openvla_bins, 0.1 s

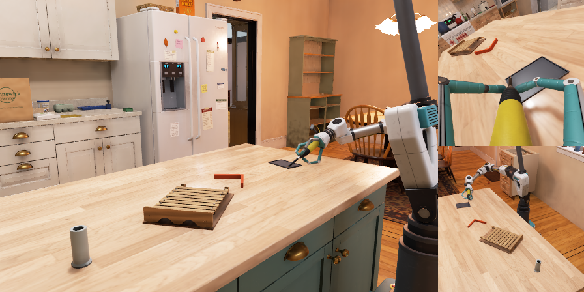R 391 65 1697, -79 57 -22, 17 55 82, 19, tips 0 -16 166, 14 8 166, -14 8 165. Base. Camera 446, -1 -98 -20

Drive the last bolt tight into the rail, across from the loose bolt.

128 127 128 128 128 128 7 128 128 128 128 128 128 128 128 128 128 128 128
